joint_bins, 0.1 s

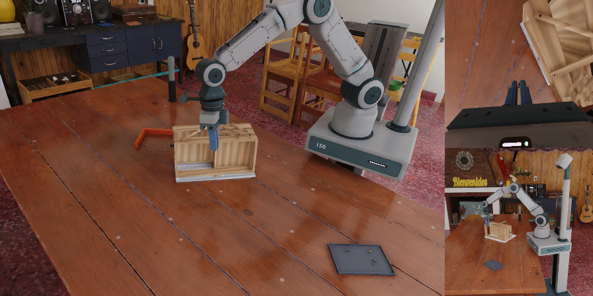R joints 39 39 8 86 1 59 -143, 538 -300 181, 1 10 -99, -94 -33 -4, 6. Torso joints 505. Base. Camera 1234 162 679, -73 -45 -52, -55 83 4

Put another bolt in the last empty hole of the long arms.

131 134 123 114 137 142 129 11 128 128 128 128
